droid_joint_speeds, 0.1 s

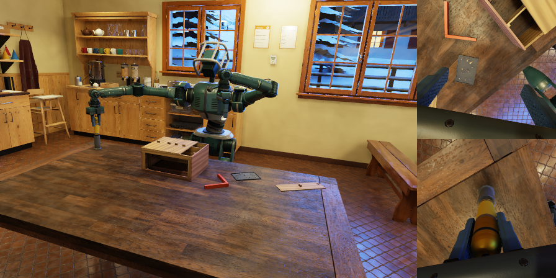R joints 105 75 -116 42 -79 85 71, 386 -707 938, 0 0 -100, -97 26 0, 31. L joints 115 43 -92 96 -70 103 -3, 451 201 1114, 0 0 -100, -85 -53 0, 110. Torso joints 375. Base. Camera 1851 578 1369, -92 -29 -27, -32 95 5

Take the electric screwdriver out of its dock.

[0.00, 0.00, 0.00, 0.00, 0.00, 0.00, 0.00, 1.00, -0.01, 0.01, 0.01, 0.00, 0.01, -0.01, -0.01, 0.03, 0.000, 0.000, 0.000, 0.00]
